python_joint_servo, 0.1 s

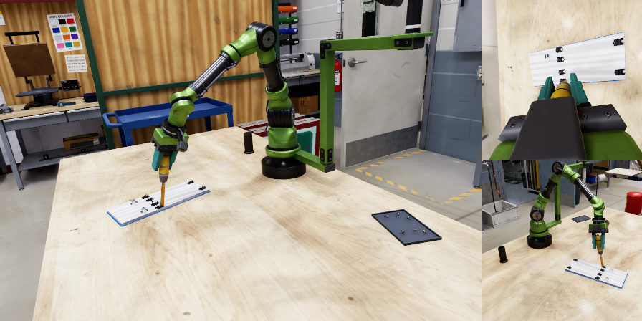R joints -45 25 -37 107 -28 46 88, 456 24 138, 32 -36 -88, -93 -28 -23, 33. Camera 621 1013 473, -38 -86 -33, -90 43 -8
arm.servo_j([-0.788, 0.435, -0.649, 1.864, -0.492, 0.796, 1.541])
arm.gripper.move(0.033)

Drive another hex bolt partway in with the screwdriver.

arm.servo_j([-0.874, 0.385, -0.722, 1.993, -0.538, 0.627, 1.718])
arm.gripper.move(0.000)
